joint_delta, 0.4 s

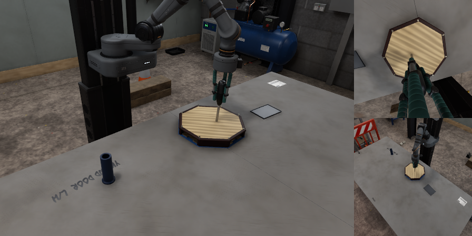R joints -49 27 36 104 -11 47 -15, 505 261 169, -1 0 -100, 42 -91 -1, 36. Torso joints 789. Base. Camera 1184 -618 715, -63 58 -52, 66 75 4

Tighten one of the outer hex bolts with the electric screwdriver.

R503496490498494519497491
